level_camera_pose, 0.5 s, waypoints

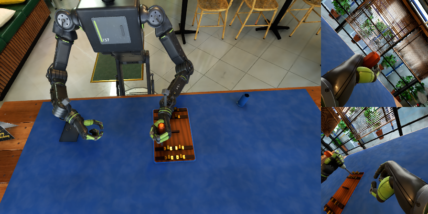R -287 699 312, 90 42 11, 12 1 -99, 2, tips 18 35 106, 19 59 108, 6 44 74, -10 40 66, -21 39 60. L -60 595 223, -75 -5 -65, -66 11 75, 0, tips 35 -64 102, 20 -38 68, 5 -36 68, -9 -32 64, -22 -30 62. Base. Camera 824, -2 85 53, 100 2 0
R428675328590542511512501401002t500500500i500500500m500500500r500500500l500500500 L485649306425495435434511575000t500500500i500500500m500500500r500500500l500500500 B500500500

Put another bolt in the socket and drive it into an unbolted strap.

R428675328590542512513501401001l500500499 L488655305425496434434512574000t500498499i501491490m500490490r499488489l500489484
